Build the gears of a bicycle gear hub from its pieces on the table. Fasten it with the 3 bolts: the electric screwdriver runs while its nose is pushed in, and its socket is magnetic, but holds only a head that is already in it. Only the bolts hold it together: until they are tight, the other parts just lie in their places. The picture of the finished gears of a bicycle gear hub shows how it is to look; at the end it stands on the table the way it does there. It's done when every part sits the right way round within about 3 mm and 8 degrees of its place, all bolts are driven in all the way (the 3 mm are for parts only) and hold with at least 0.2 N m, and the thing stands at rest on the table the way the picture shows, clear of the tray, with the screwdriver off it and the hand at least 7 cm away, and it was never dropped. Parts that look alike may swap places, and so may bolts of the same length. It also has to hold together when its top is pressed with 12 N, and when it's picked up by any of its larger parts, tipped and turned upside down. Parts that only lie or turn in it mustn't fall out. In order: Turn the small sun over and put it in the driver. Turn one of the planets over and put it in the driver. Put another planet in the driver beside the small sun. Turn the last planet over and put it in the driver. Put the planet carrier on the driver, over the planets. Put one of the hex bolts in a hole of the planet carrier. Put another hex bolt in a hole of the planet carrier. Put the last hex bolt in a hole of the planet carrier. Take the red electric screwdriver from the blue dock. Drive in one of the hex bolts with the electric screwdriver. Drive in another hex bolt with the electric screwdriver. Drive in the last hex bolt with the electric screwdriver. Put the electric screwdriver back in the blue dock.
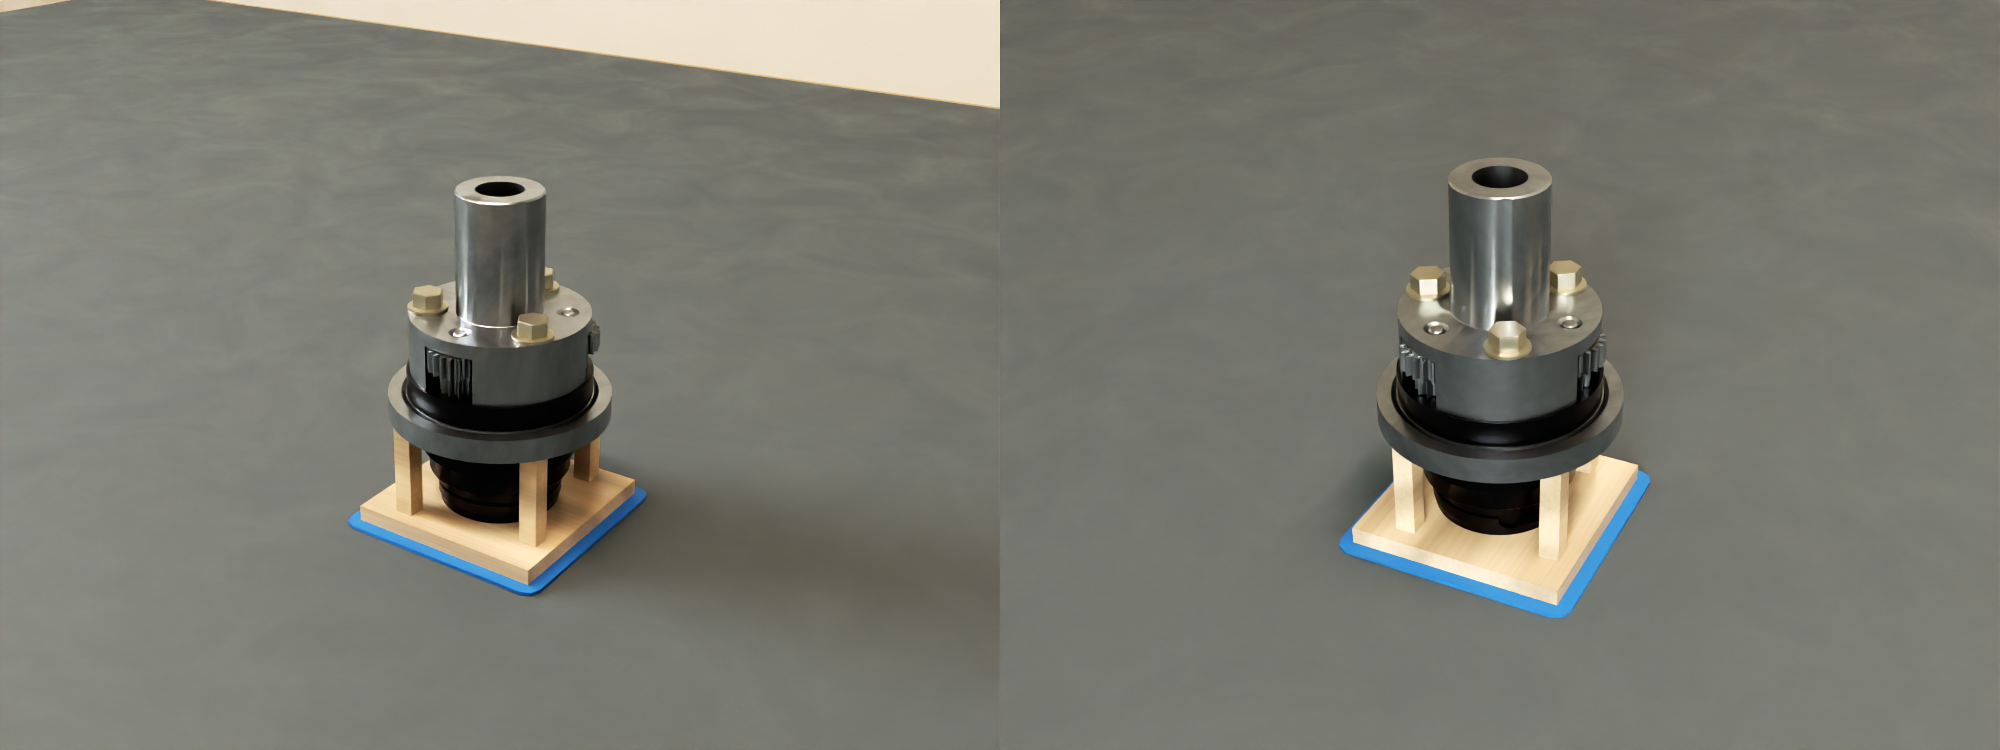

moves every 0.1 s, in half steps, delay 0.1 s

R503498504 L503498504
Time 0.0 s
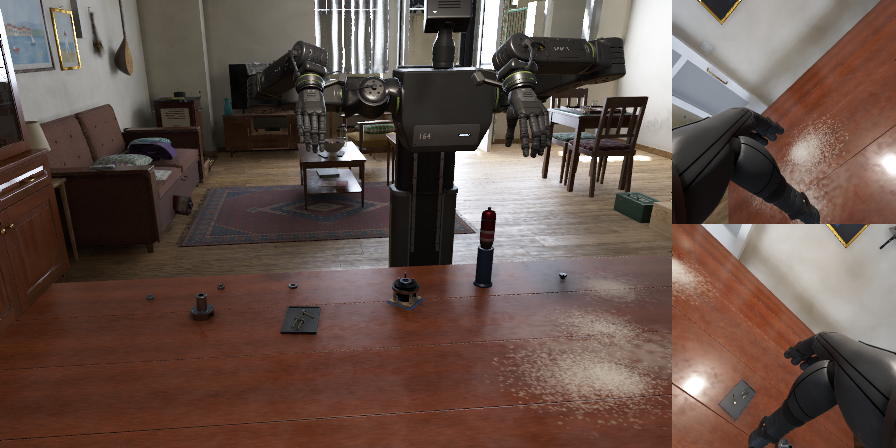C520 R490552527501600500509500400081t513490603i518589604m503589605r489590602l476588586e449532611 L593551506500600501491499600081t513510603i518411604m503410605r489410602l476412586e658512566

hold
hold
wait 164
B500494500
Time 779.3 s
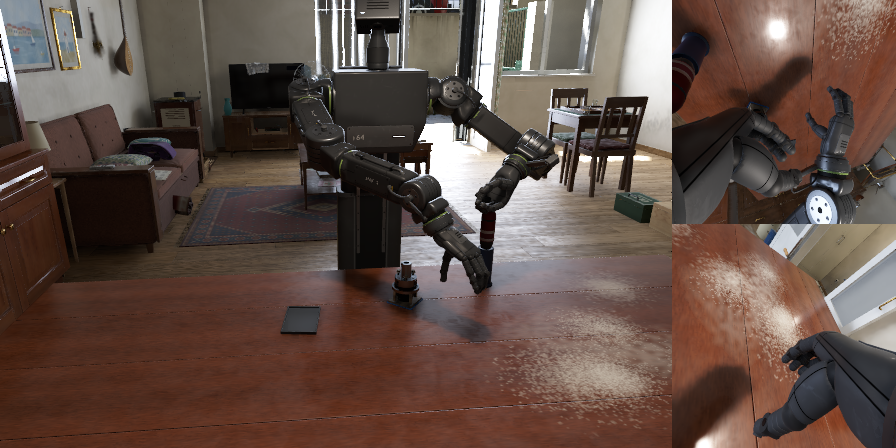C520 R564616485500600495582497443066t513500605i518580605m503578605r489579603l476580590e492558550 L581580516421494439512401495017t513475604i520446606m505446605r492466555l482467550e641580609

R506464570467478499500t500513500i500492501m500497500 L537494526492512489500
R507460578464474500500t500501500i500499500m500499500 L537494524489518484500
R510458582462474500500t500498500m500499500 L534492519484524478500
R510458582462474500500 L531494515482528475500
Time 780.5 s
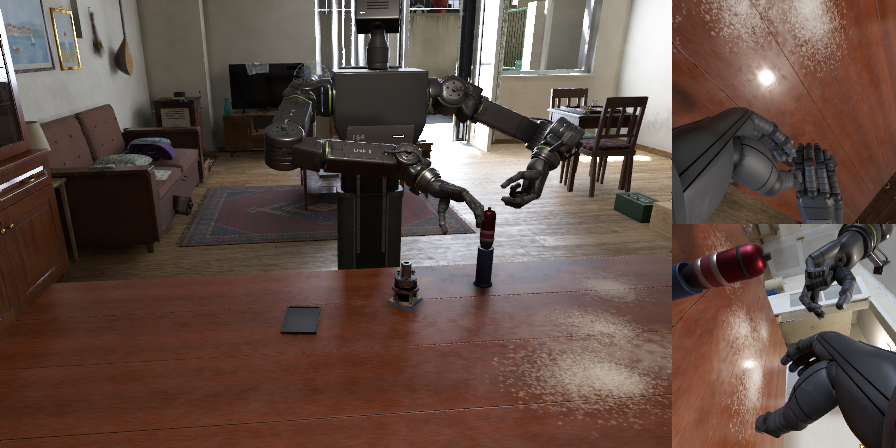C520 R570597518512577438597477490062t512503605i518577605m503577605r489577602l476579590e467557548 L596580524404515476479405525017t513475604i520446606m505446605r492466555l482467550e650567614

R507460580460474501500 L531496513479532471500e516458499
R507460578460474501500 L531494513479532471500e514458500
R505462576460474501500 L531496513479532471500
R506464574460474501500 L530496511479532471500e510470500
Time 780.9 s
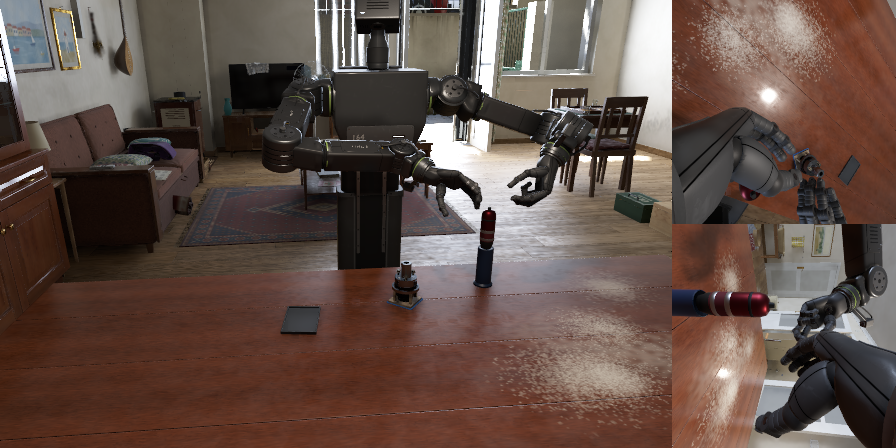C520 R572590530522562424597477510062t512503605i518577605m503577605r489577602l476579590e466558549 L601580526404528490471413540017t513475604i520446606m505446605r492466555l482467550e652560614

R508468574460474503500 L528496511479532473500
R510474573460474501500 L528496509479532473500e508472501
R511480575460474501500 L526496510479532471500
R511494575460474501500 L526496512479532471500
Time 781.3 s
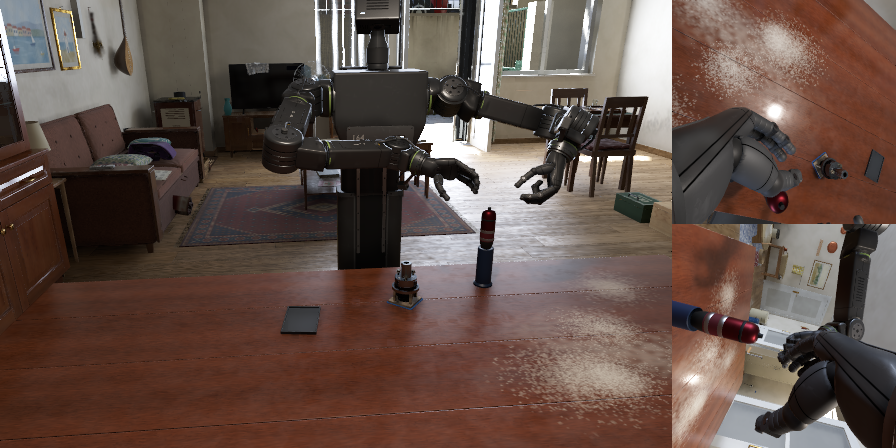C520 R574585542533544416594483529062t512503605i518577605m503577605r489577602l476579590e466559549 L606580528409542503467424556017t513475604i520446606m505446605r492466555l482467550e654556614

R510506573460474501500 L527496514479532471500
R510524571460474501500e516528509 L527498514479532471500
R510544569460476501500 L527500514479530471500
R509566563464478500500 L526500512479532471500
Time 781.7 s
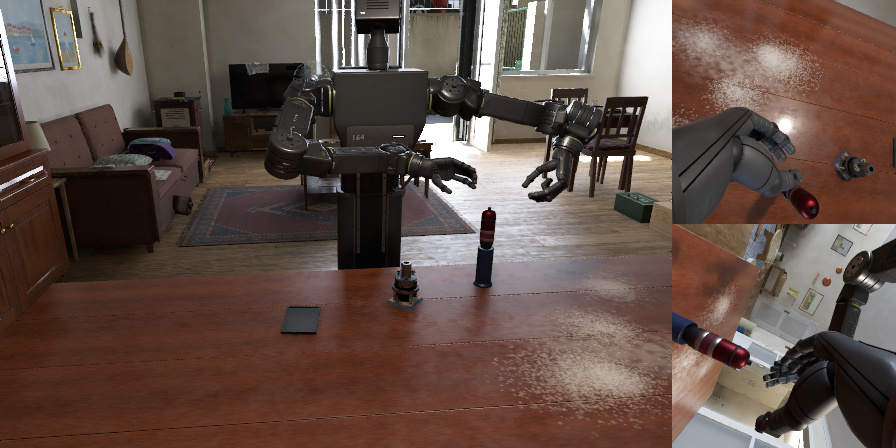C520 R576586553545525414589492545062t512503605i518577605m503577605r489577602l476579590e468562550 L612581530419557513467437570017t513475604i520446606m505446605r492466555l482467550e655553615

R506590558468480501500e507564529 L527498514479532471500
R502602548472482501500 L527496514479532471500
R501604542478484502500 L525496514479532473500
R499592533482488501500e503554532 L525496514479532473500
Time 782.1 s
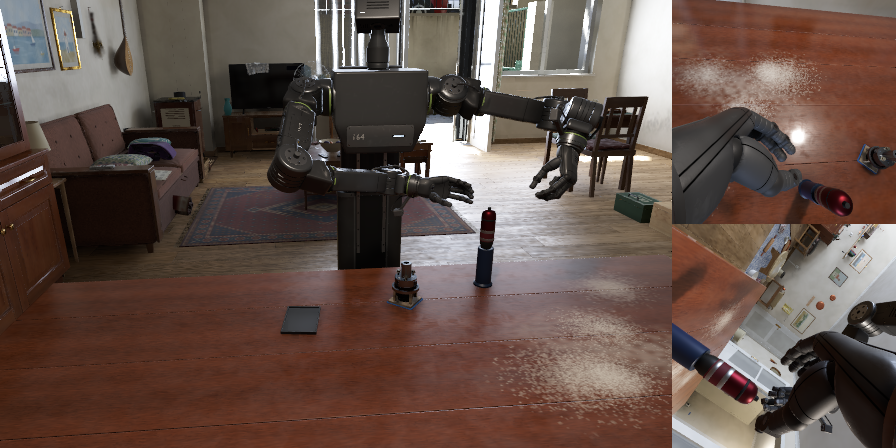C520 R578599562554509417584501555062t512503605i518577605m503577605r489577602l476579590e470572554 L617581532432571518472451583017t513475604i520446606m505446605r492466555l482467550e656550617

R498572525 L525496514479532473500
R496550515492496501500 L525496516479532471500
L525496516479532471500
L523496516479532471500
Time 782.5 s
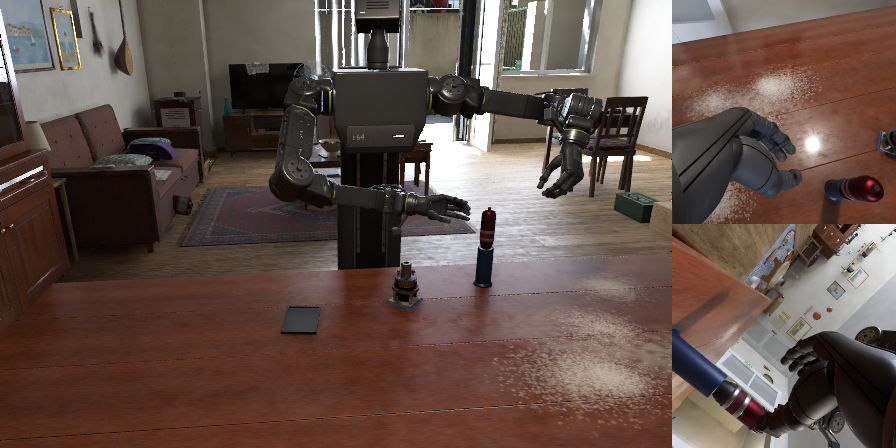C520 R578611565558504419581506558062t512503605i518577605m503577605r489577602l476579590e470580559 L621581534447582520481466592017t513475604i520446606m505446605r492466555l482467550e657547620

R498502502 L523496516479532471500
L525496516479532471500
L527498516479532471500
L527498516479532473500
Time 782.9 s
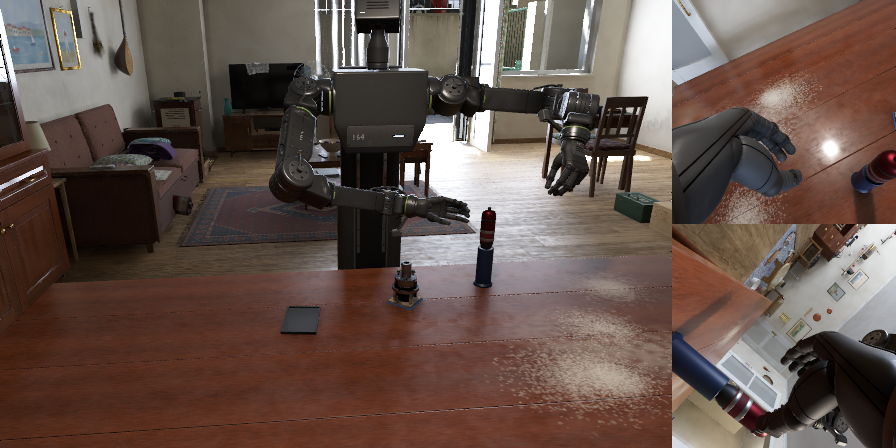C520 R578612566558504419581506558062t512503605i518577605m503577605r489577602l476579590e470581559 L626581536465592517494479598017t513475604i520446606m505446605r492466555l482467550e658542624

L525500516479532473500
L523500516479532473500
L523498518479532471500
L523500518479530473500
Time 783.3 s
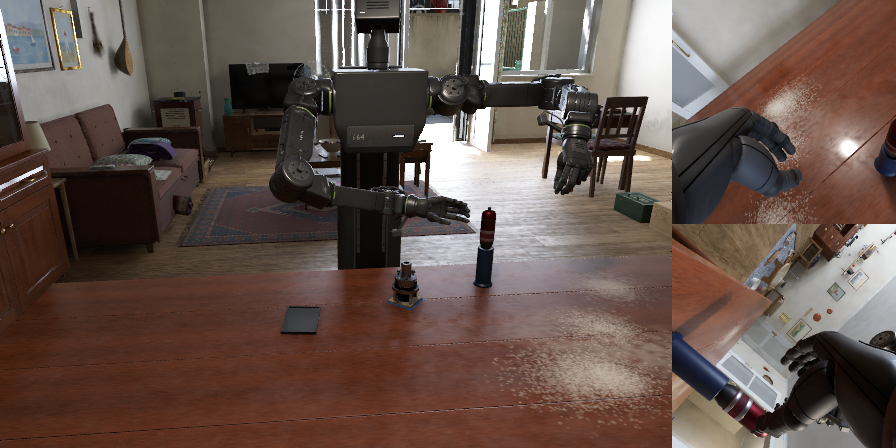C520 R578611566558504419581506558062t512503605i518577605m503577605r489577602l476579590e470581559 L631582538482598511509491599017t513475604i520446606m505446605r492466555l482467550e658535629

L521500517480528475500
L516500513484522480500
L510498509489516486500
L505498505492512491500
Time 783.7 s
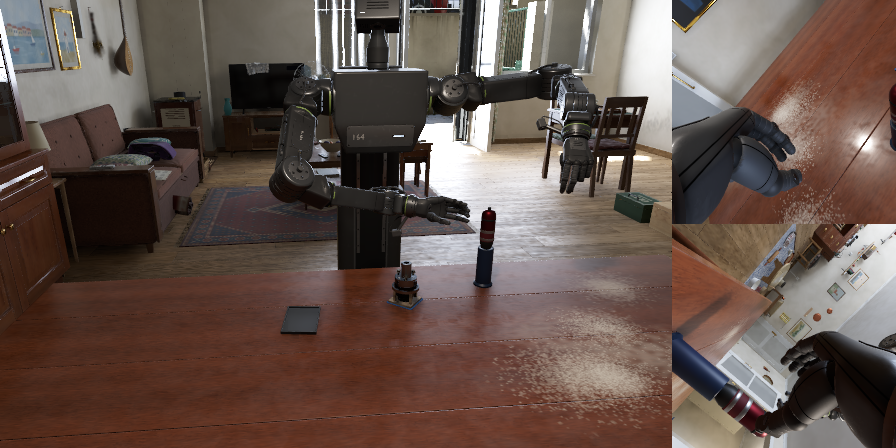C520 R578611566558504419581506558062t512503605i518577605m503577605r489577602l476579590e470581559 L635582540496600502523499597017t513475604i520446606m505446605r492466555l482467550e658528634

L503498504497506494500
hold
hold
hold
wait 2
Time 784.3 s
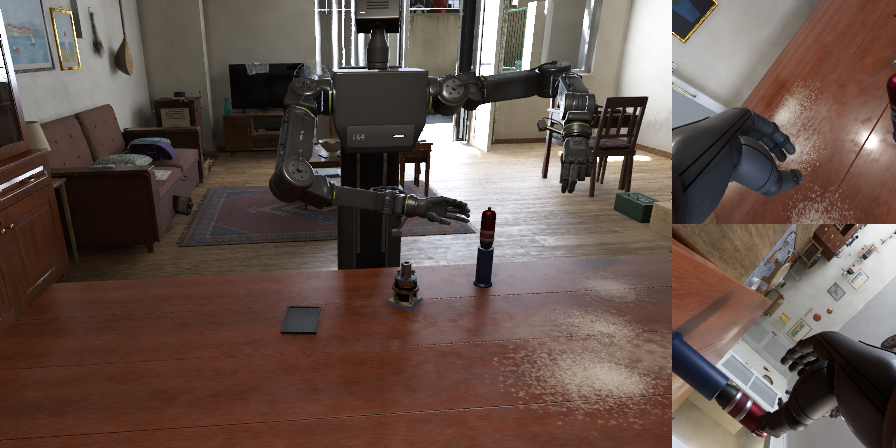C520 R578611566558504419581506558062t512503605i518577605m503577605r489577602l476579590e470581559 L636582540499600500527500596017t513475604i520446606m505446605r492466555l482467550e657526635

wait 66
R501500496
R506500489
R516500477e506502501
R524500463e507508505
R534502450
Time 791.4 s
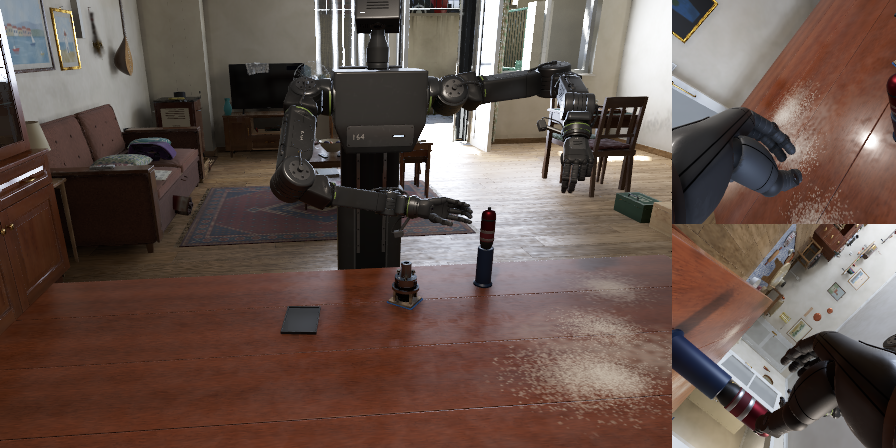C520 R580612563558504419581506558062t512503605i518577605m503577605r489577602l476579590e470580559 L636582540499600500527500596017t513475604i520446606m505446605r492466555l482467550e657526635

R540500438
R542500434
R542498434
R543500440
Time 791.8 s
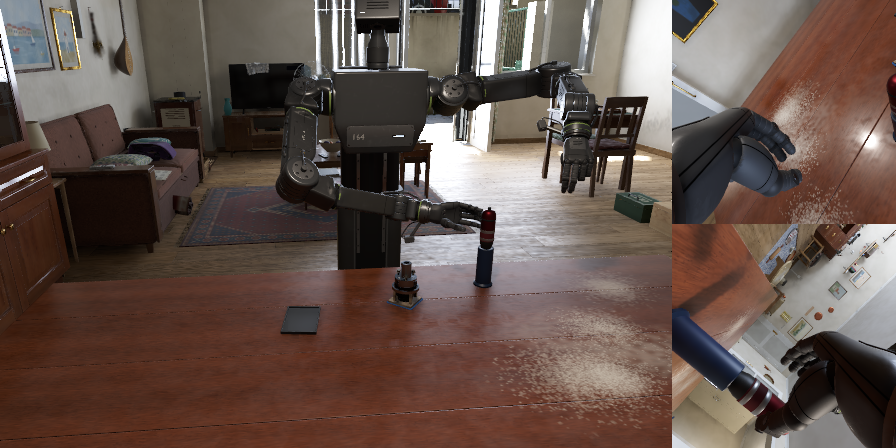C520 R587612552558504419581506558062t512503605i518577605m503577605r489577602l476579590e475581559 L636582540499600500527500596017t513475604i520446606m505446605r492466555l482467550e657526635

R541500444
R540502449e540494497
R540502451
R535500456
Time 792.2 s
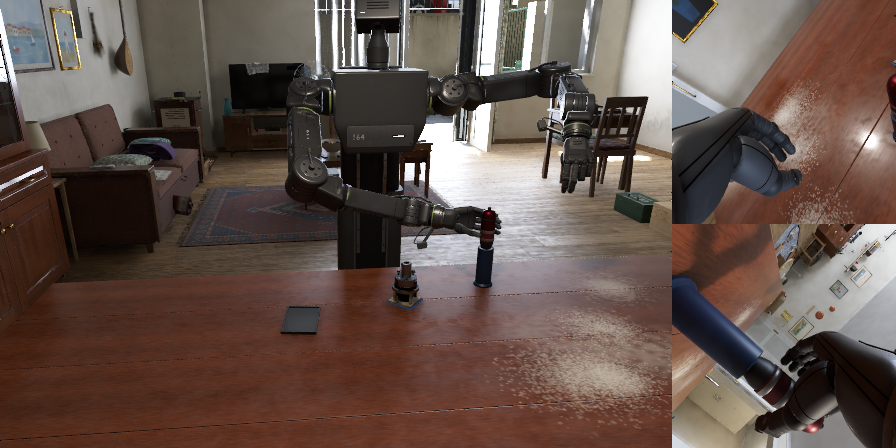C520 R594612544558504419581506558062t512503605i518577605m503577605r489577602l476579590e479580559 L636582540499600500527500596017t513475604i520446606m505446605r492466555l482467550e657526635

R528500463
R519500470
R515500479
R510500486
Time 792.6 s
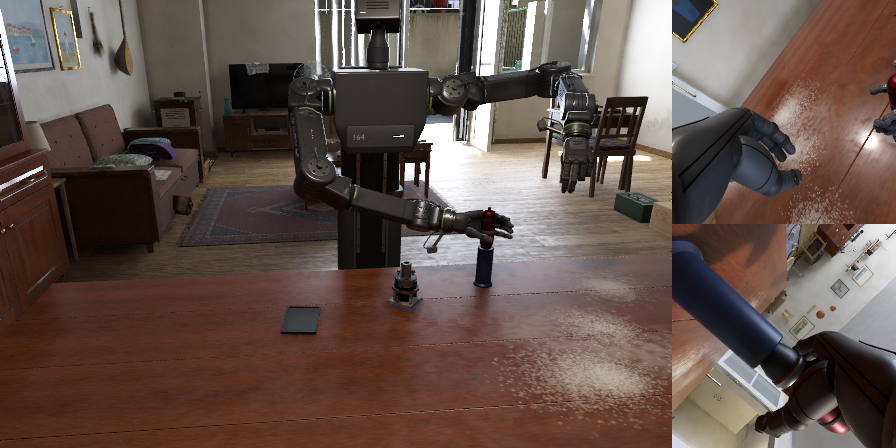C520 R599613537558504419581506558062t512503605i518577605m503577605r489577602l476579590e485580559 L636582540499600500527500596017t513475604i520446606m505446605r492466555l482467550e657526635

R507500491
hold
hold
hold
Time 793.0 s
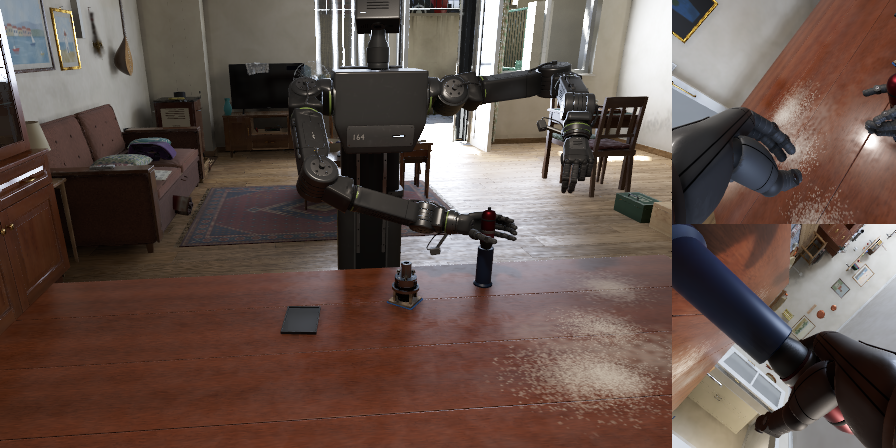C520 R600613536558504419581506558062t512503605i518577605m503577605r489577602l476579590e486580560 L636582540499600500527500596017t513475604i520446606m505446605r492466555l482467550e657526635

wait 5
Rt500504500i500494500m500495500r500496500l500495501
hold
Ri500495500m500495500r500496500l500496501
Rt500503500i500495500m500495500r500496500l500494500
Rt500503500i500495500m500495500r500495500
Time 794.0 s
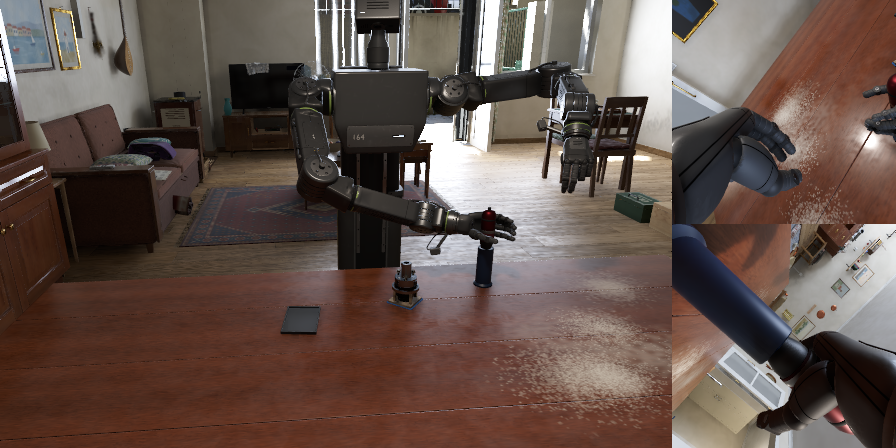C520 R600613536558504419581506558052t512506605i518571605m503571605r489573602l477573592e486580560 L636582540499600500527500596017t513475604i520446606m505446605r492466555l482467550e657526635

Rt500503500i500495500m500495500r500495500l500495500
Rt500504500i500495500m500495500r500495500l500495500
Rt500504500i500495500m500495500r500495500l500495500
Rt500504500i500495500m500495500r500495500l500495500
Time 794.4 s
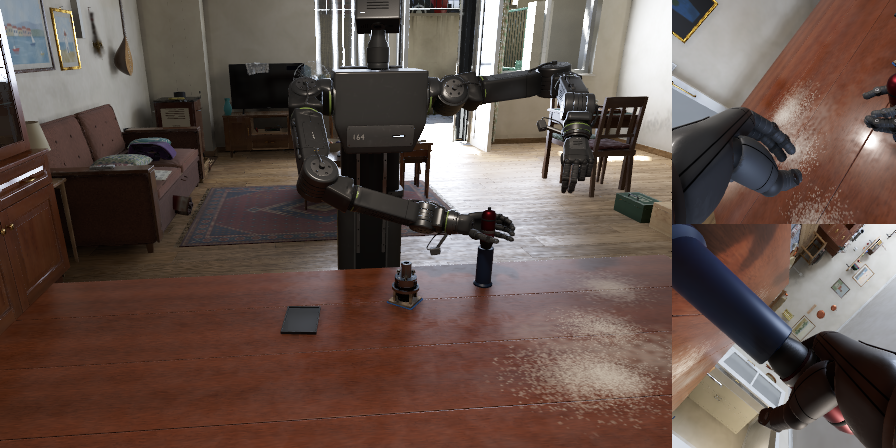C520 R600613536558504419581506558042t512510605i518564605m503565605r490567603l477565592e486580560 L636582540499600500527500596017t513475604i520446606m505446605r492466555l482467550e657526635

Rt500504500i500495500m500495500r500494500l500495500
Rt500505500i500495500m500495500r500494500l500495500
Rt500505500i500495500m500495500r500494500l500495500
Rt500505500i500495500m500495500r500494500l500495500
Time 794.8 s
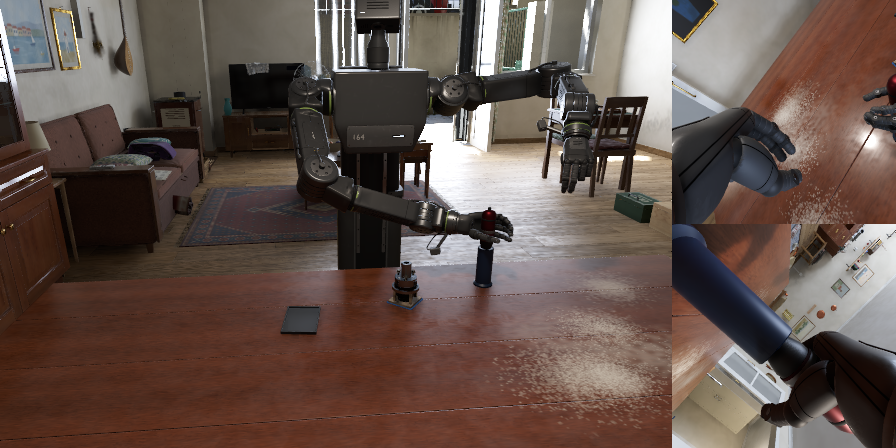C520 R600613536558504419581506558032t512514605i518559605m503559605r490560603l476560592e486580560 L636582540499600500527500596017t513475604i520446606m505446605r492466555l482467550e657526635

Rt500505500i500495500m500495500r500494500l500495500
Rt500500499i500495500m500495500r500494500l501495500
Rt500498500i500495500m500495500r500494500l501495500
Rt500498500i500495500m500495500r500494500l500495500
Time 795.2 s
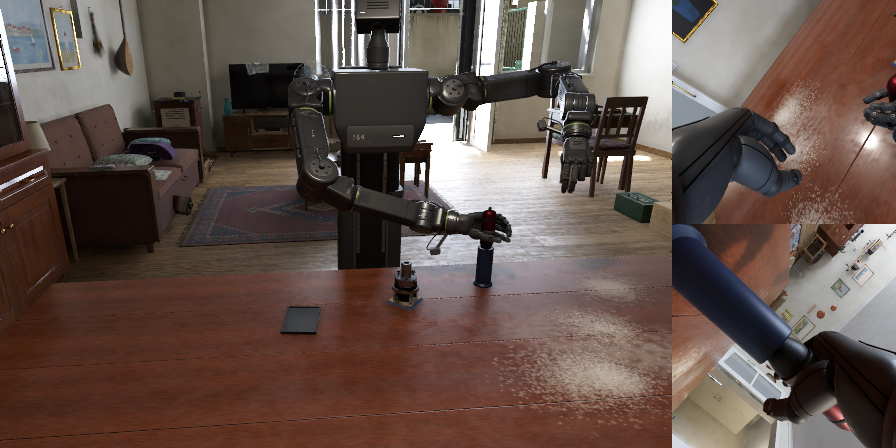C520 R600613536558504419581506558021t513519605i518553605m503553605r490553603l477554592e486580560 L636582540499600500527500596017t513475604i520446606m505446605r492466555l482467550e657526635

Ri500495500m500495500r500494499l500495500
Ri500495500m500495500r500494499l500495500
Ri500494500m500495500r500495500l500495500
Ri500495500m500495500
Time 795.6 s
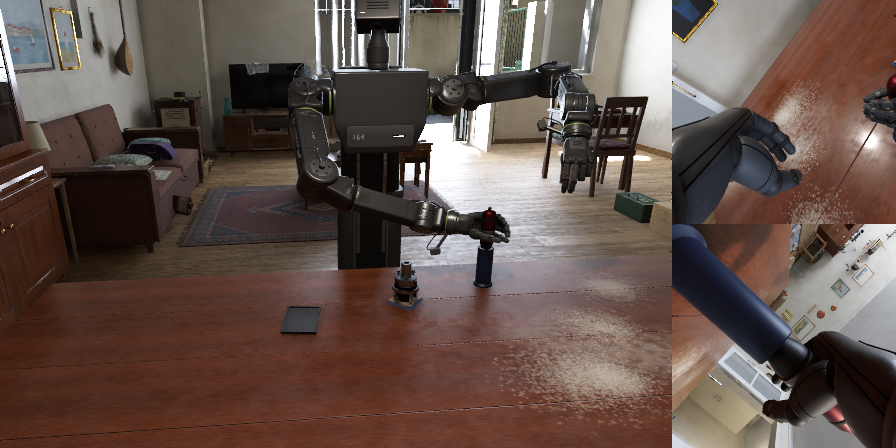C520 R600613536558504419581506558017t512517605i518547606m503547605r489546602l477547592e486580560 L636582540499600500527500596017t513475604i520446606m505446605r492466555l482467550e657526635

Rt501509498i500497498m500499499r500497500l500496500
Rt501517496i499495496m500499498
Rt501521495i499493496m500499498
Rt501515496
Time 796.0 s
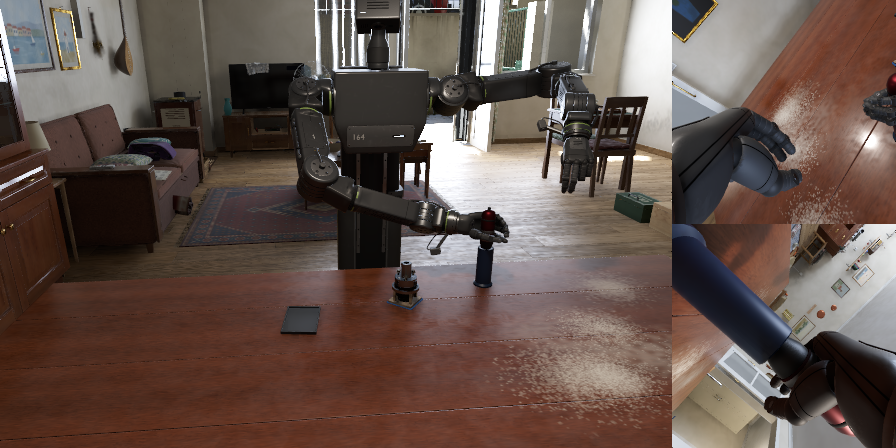C520 R600613535558504419581506558002t513527602i517540603m503543604r489541602l476543592e486580559 L636582540499600500527500596017t513475604i520446606m505446605r492466555l482467550e657526635

Ri500495499m500497500r500498500l501498499
Ri500492497m500497499r500497500
Ri499491497m500497499
Rt501508498
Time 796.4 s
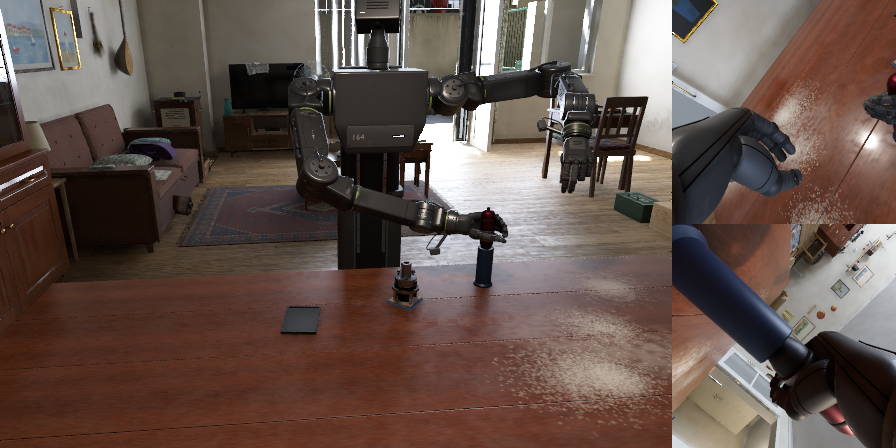C520 R600613535558504419581506558000t513532601i518540604m503540603r489539602l477541591e486580559 L636582540499600500527500596017t513475604i520446606m505446605r492466555l482467550e657526635

Ri499492497
Ri501491496
Ri501492497
hold
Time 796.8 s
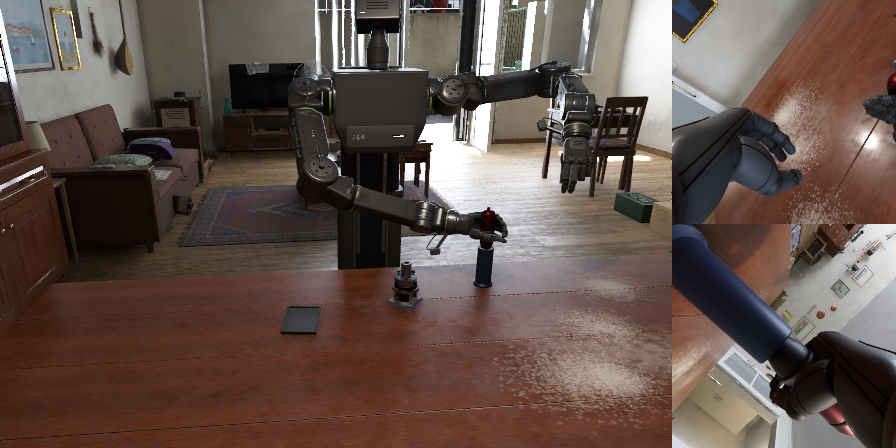C520 R600613536558504419581506558000t513531602i518539604m503539603r489538602l477541591e486580559 L636582540499600500527500596017t513475604i520446606m505446605r492466555l482467550e657526635

Rl499500500
Rt502512496i498488494m501499500
Rt503522489i498481489m501496498
Rt504527485i498479487m501494497l501499500
Rt505527486m500493497l502498500
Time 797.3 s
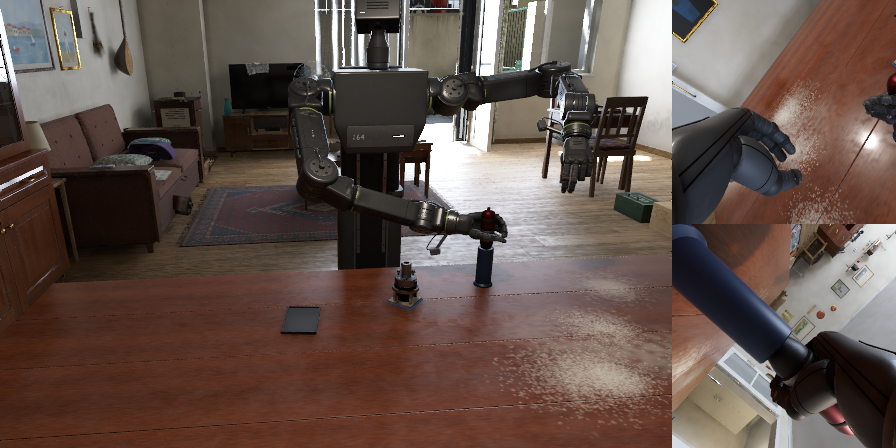C520 R600613536558504419581506558000t513534601i517539604m504538602r489538602l476542591e486580559 L636582540499600500527500596017t513475604i520446606m505446605r492466555l482467550e657526635

Rt505525487i498479487
Ri498478487
Rl501498499
Ri497477486
hold
Ri497476485l500499500
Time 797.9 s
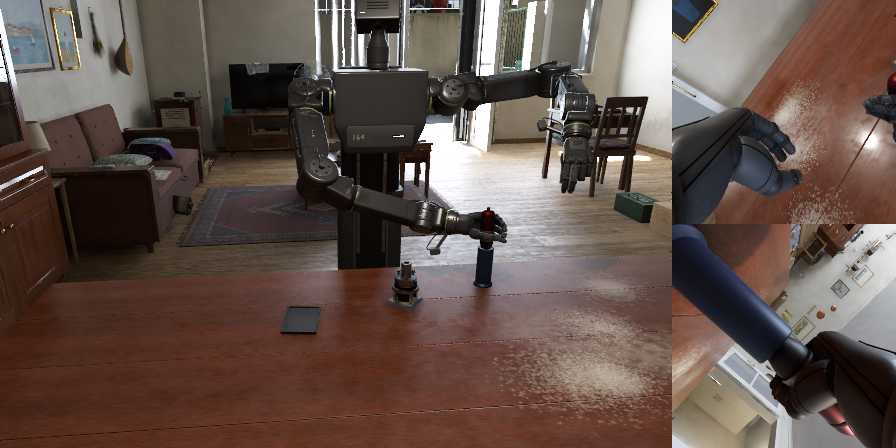C520 R600613536558504419581506558000t513535600i518540604m505536603r489538602l476540591e486580559 L636582540499600500527500596017t513475604i520446606m505446605r492466555l482467550e657526635

hold
Rt504524488
Rl502498500
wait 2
Ri497476485l503497499
R498496502
R498492502
R498484502i497475484l503498499
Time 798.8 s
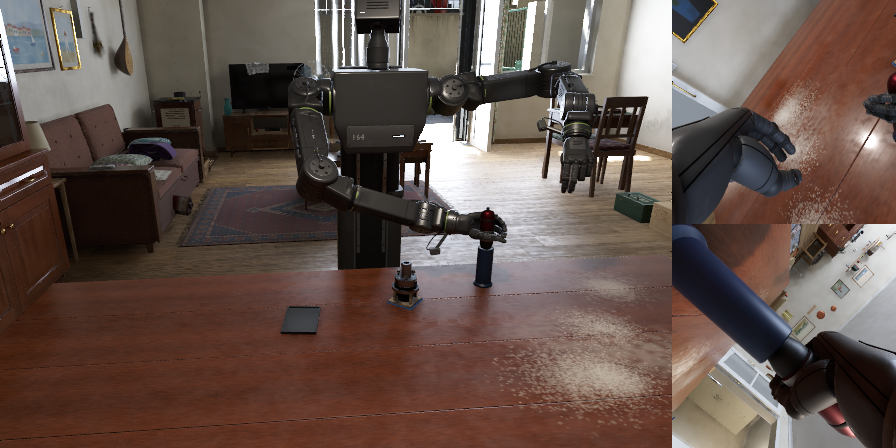C520 R600613536558504419581506558000t513535601i518540604m505536602r489538602l476540592e486580559 L636582540499600500527500596017t513475604i520446606m505446605r492466555l482467550e657526635

R496474503t504524488
R496464501
R494452501
R496440501e497452470
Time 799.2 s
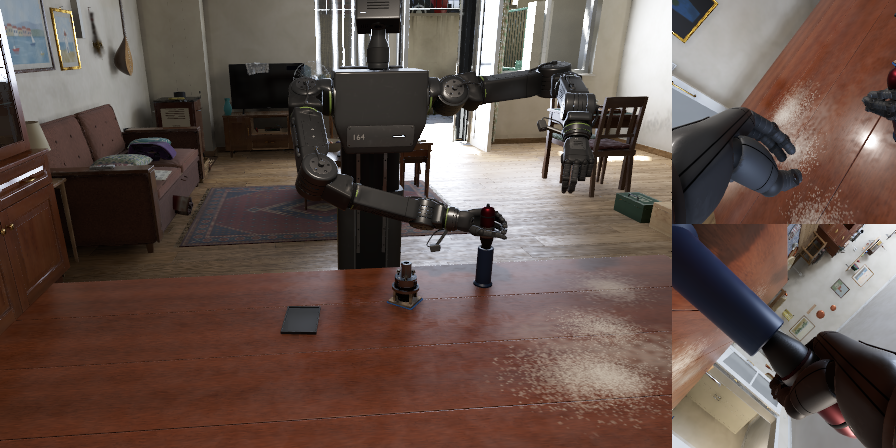C520 R600609536558504419581506558000t514535601i518540604m505536602r489538602l477539592e485577557 L636582540499600500526500596017t513475604i520446606m505446605r492466555l482467550e657526635

R498426498
R498416498i497474483
R498406500t504523489
R496406503e501420467
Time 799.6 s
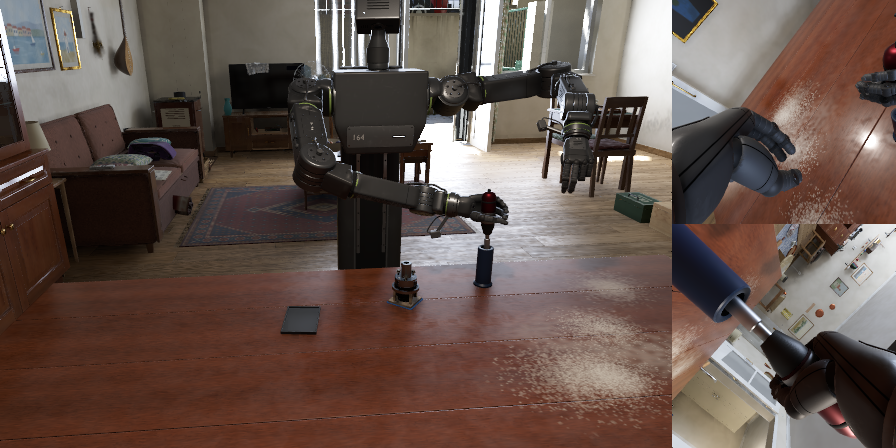C520 R599598535558504419581506558000t514535601i517539604m505536602r489538602l477539592e484567552 L636582540499600500527500596017t513475604i520446606m505446605r492466555l482467550e657526635

R499414504
R498430502
R498448502l501499499
R498464500
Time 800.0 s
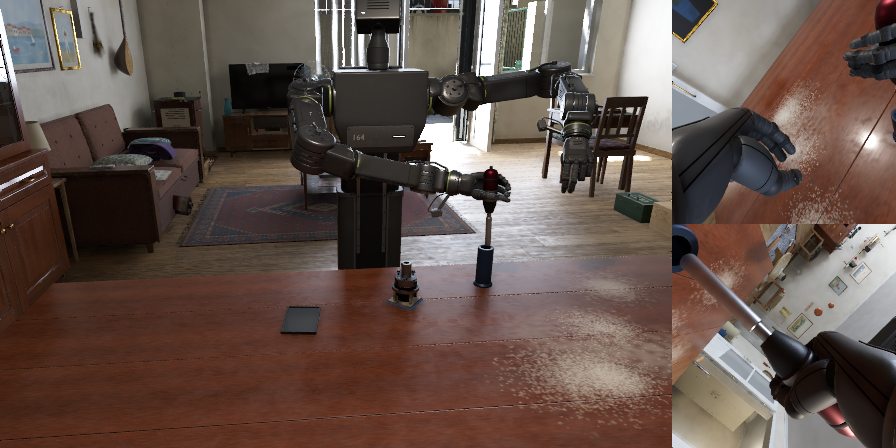C520 R599586535558504419581506558000t514534601i517539604m505536602r489538602l477539592e484559549 L636582540499600500527500596017t513475604i520446606m505446605r492466555l482467550e657526635

hold
Rl501500500
hold
hold
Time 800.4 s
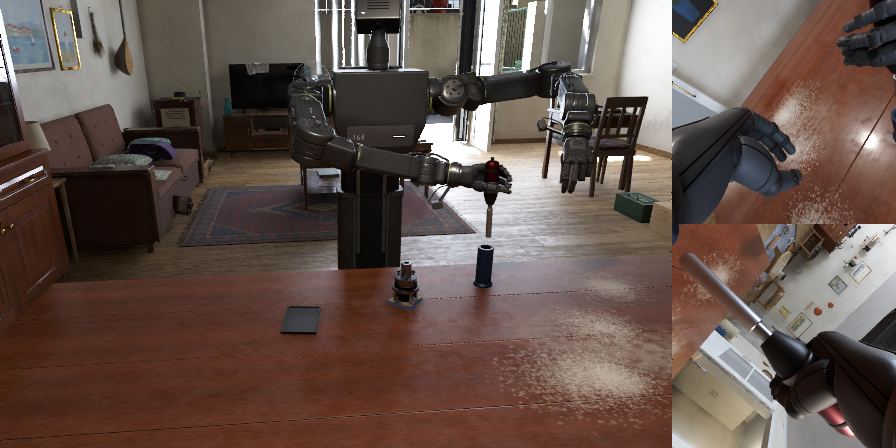C520 R599582535558504419581506558000t513534601i517539604m505536602r489538602l477539591e484555548 L636582540499600500527500596017t513475604i520446606m505446605r492466555l482467550e657526635

Ri497474482
hold
Rt505523489i497473482l500499500
Ri497474482
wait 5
Ri497473481
hold
hold
hold
Rt505522490
Rl502499499
hold
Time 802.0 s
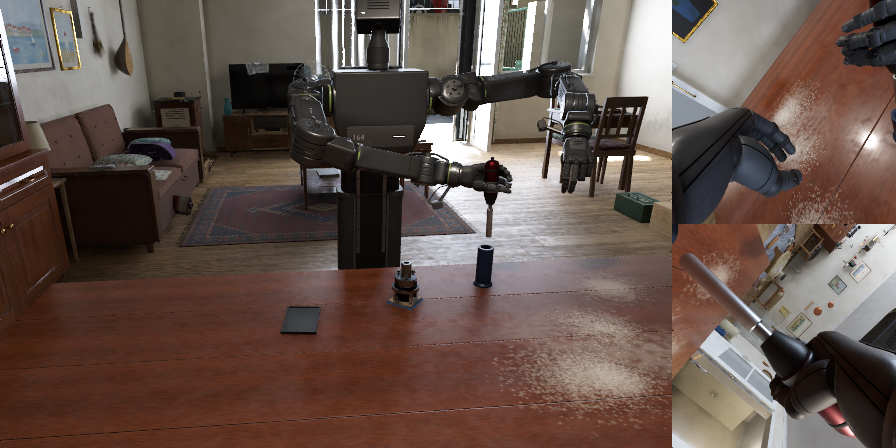C520 R599582535558503419581506558000t514534601i517539604m505535602r489538602l476540592e484555548 L636582540499600500527500596017t513475604i520446606m505446605r492466555l482467550e657526635

Rl501499500
Rl499500500
hold
Rl501499500
hold
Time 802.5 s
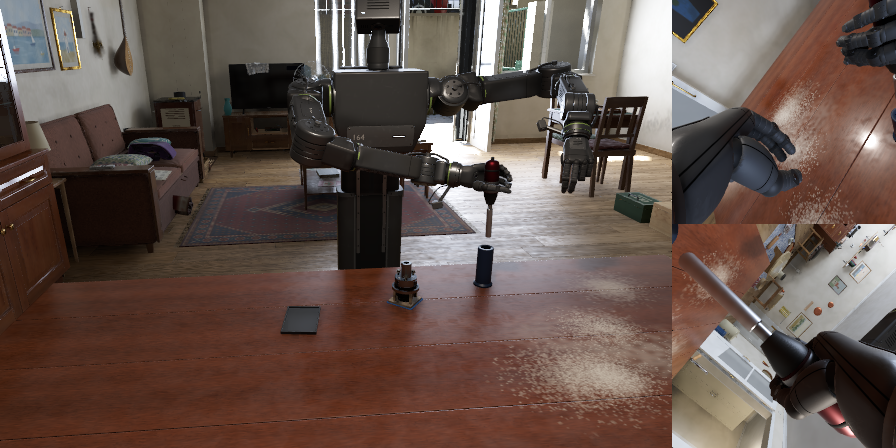C520 R599582535558503419581506558000t513534601i517539604m505535602r489538602l476540591e484555548 L636582540499600500527500596017t513475604i520446606m505446605r492466555l482467550e657526635

hold
hold
Rl501498499
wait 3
R496498501l501500500 L494498503t500502500i500498500m500498500
R488498498 L484502501498498500500
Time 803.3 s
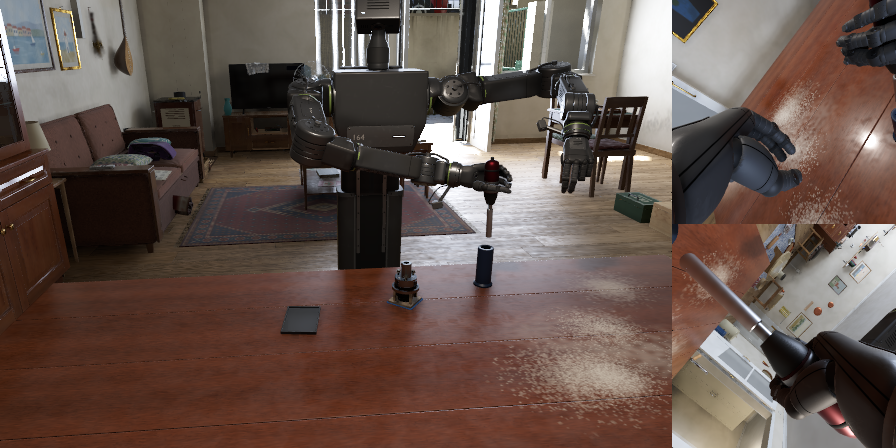C520 R599582535558503419581506558000t514534601i517539604m505535602r489538602l476539591e484555548 L636582540499600500527500596017t513475604i520446606m505446605r492466555l482467550e657526635

R475498494 L469510499496498503500m500499500
R451500488502502502500 L448524495493494505500
R428500480e437494497 L428538492491492508500
R405500476500504502500l500499500 L405550490490488510500
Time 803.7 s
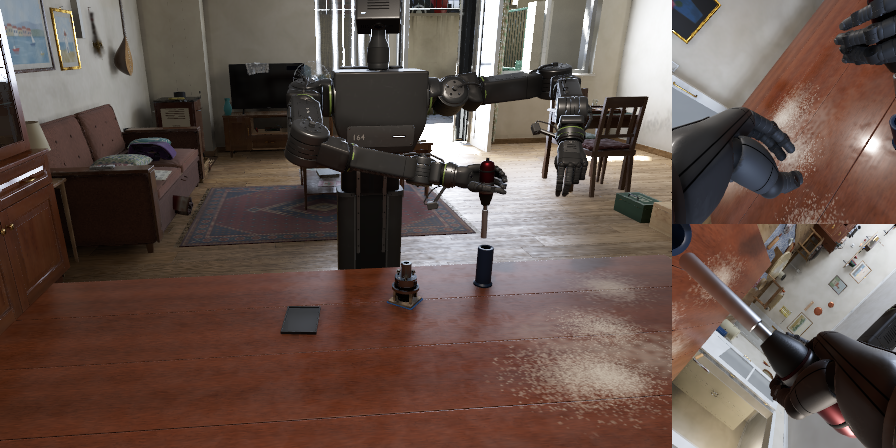C520 R595582534558504418581506558000t514534601i517539604m505535602r489538602l477540592e481555547 L631584539497600498524502597020t513477604i520444606m505444605r492466555l482467550e657527634

R388500472e395494506 L390558488488488512500
R381500467498506500500 L382564488488486512500
R381500465l502498499e388498519 L380564488486486513500
R380500464500506500500 L380564488486484515500
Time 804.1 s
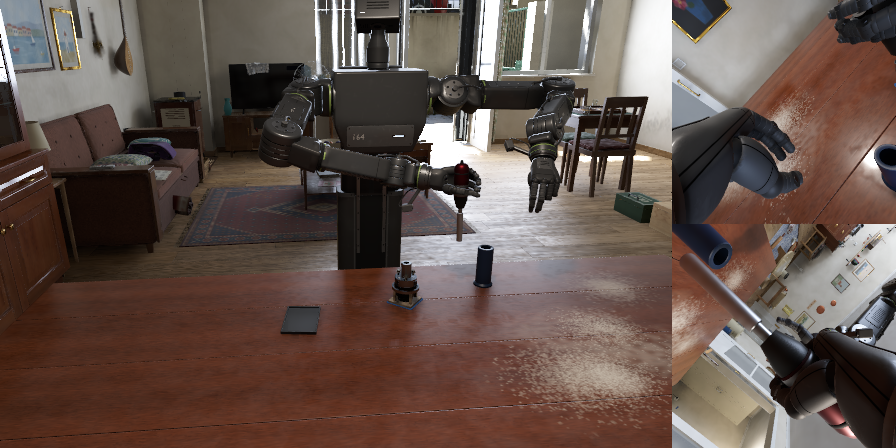C520 R578582529556504417583507556000t514534601i517539604m505535602r489538602l476540592e465555548 L614594537492599492517509598020t513477604i520444606m505445605r492466555l482467550e658537629

R380502464500506502500 L380562486484484515500
R380504462500506502500l501499500 L378562488486484515500
R382506463498506502500e397516552 L378562488486484513500
R389510466e406522556 L378564488486484513500
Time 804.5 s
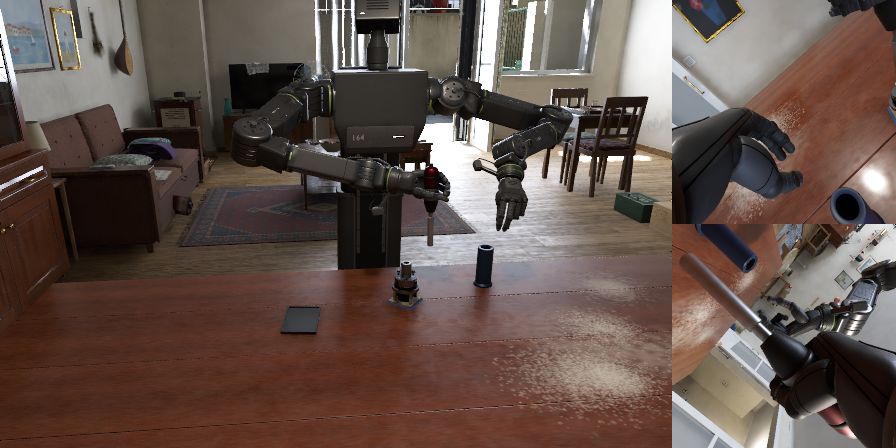C520 R559583523553504416584507554000t514534601i517539604m505535602r489538602l476540592e447555553 L595605535485598485508517598020t513477604i520444606m505445605r492466555l482467550e655557622

R400510470498504502500 L378566488486484513500
R419514477 L379566492486484513500
R438514482500504500500 L381566494486486513500
R462514490 L393558492486486513500
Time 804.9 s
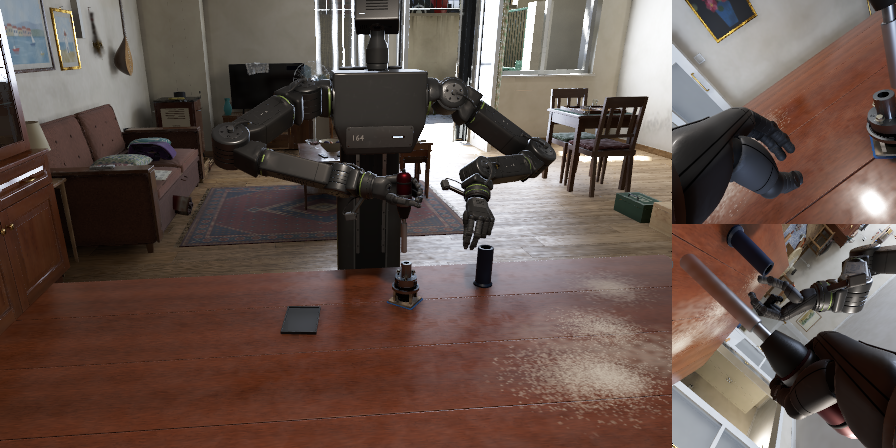C520 R542585517552504414585508552000t514534601i517539604m505535602r489538602l476540592e431561564 L573617532479595475496525597020t513477604i520444606m505445605r492466555l482467550e639585615

R481510495500502500500 L409550489488488510500
R492506499 L429538490491492508500
L450528494495494505500e449536497
Rt504523490 L471516499
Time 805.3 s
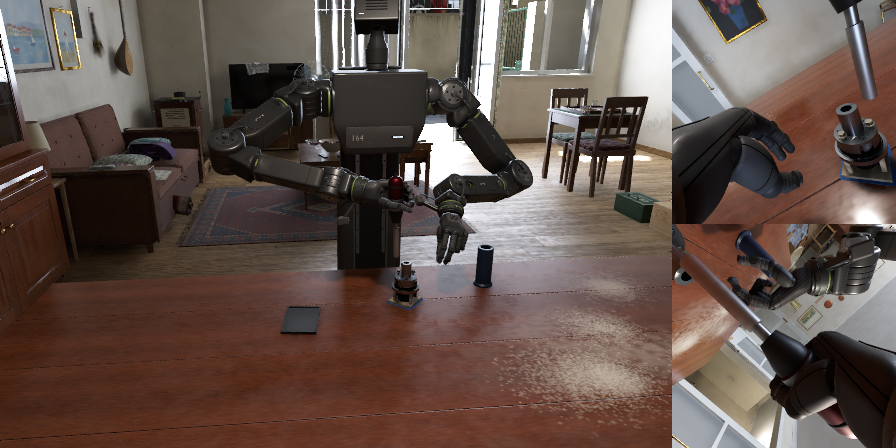C520 R540587517551504414586508551000t514534601i517539604m505535602r489538602l476540592e430563566 L561624530476592469490529595020t513477604i520444606m505445605r492466555l482467550e628596615

hold
L494502503498500500500
hold
Ri497474482
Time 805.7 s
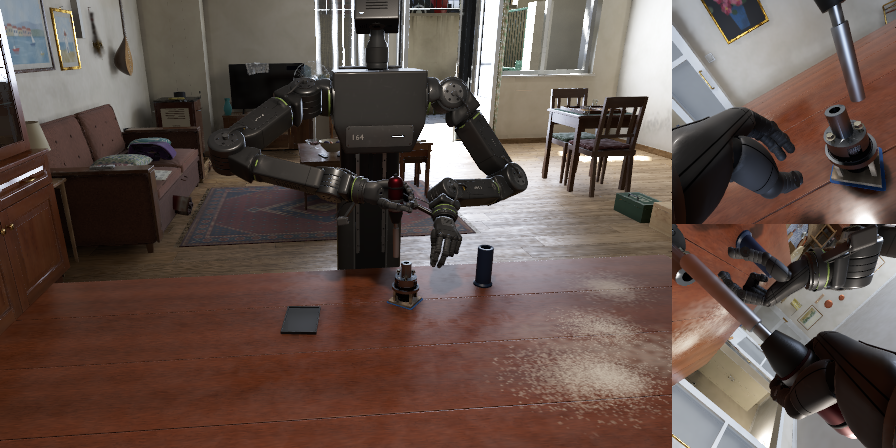C520 R540587517551504414586508551000t513533601i517538604m505535602r489538602l476540592e430564567 L558625530476592468489530595020t513477604i520444606m505445605r492466555l482467550e625598615

Rl502499499
hold
hold
Rt505523489l500499500
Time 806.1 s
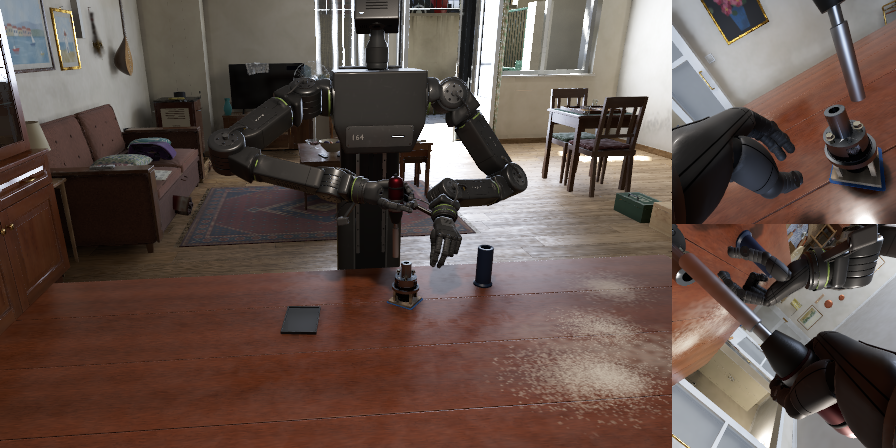C520 R540587517551504414586508551000t513534601i517539604m505535602r489538602l477540591e430564567 L558625530476591468489530595020t513477604i520444606m505445605r492466555l482467550e625598615

Rl499500500
hold
Rl501499500
Rt505522490
hold
Rl501498499
